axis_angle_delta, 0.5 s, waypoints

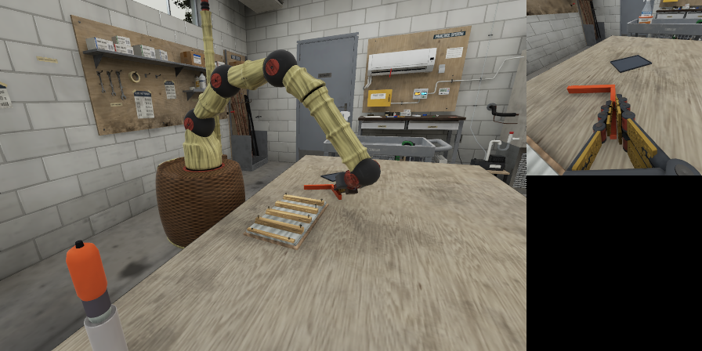R 599 137 797, -35 79 -50, 91 41 0, 6. Base. Camera 712 -817 1141, -41 86 -29, 91 42 -3

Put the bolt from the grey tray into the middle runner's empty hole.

position: -2.1 -2.0 3.4; rotation: -0.90 -0.42 0.05 8.9; gripper: 0.3
